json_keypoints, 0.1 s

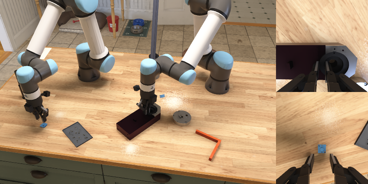R 545 -523 69, 0 0 -100, 31 95 0, 41. L 406 17 71, 2 -2 -100, -78 63 -2, 15. Camera 1408 142 1025, -76 -13 -64, -16 99 -1
{"right": {"points": [544.5, -523.4, 188.7, 535.2, -552.5, 68.7, 554.0, -494.2, 68.7]}, "left": {"points": [404.1, 19.0, 191.3, 392.5, 28.2, 70.9, 420.1, 6.1, 71.7]}}

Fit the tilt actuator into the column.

{"right": {"points": [544.5, -523.5, 188.7, 535.2, -552.6, 68.7, 554.0, -494.3, 68.7]}, "left": {"points": [404.3, 18.8, 191.3, 387.4, 32.3, 70.8, 425.3, 1.9, 71.9]}}
